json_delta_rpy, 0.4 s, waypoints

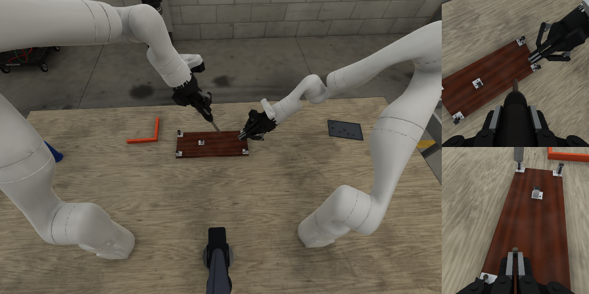R 440 -130 79, -13 75 -64, 98 17 0, 2. L 420 30 276, 6 -38 -92, -51 -81 30, 28. Camera -90 -4 813, 55 -3 -84, -5 -100 0

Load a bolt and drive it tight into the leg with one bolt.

{"right": {"rotation": {"roll": 0.1, "pitch": 0.0, "yaw": 0.0}, "grip": 0.00}, "left": {"position": {"x": 1.0, "y": -54.4, "z": -19.7}, "rotation": {"roll": -1.6, "pitch": -1.4, "yaw": -2.5}, "grip": 0.01}}
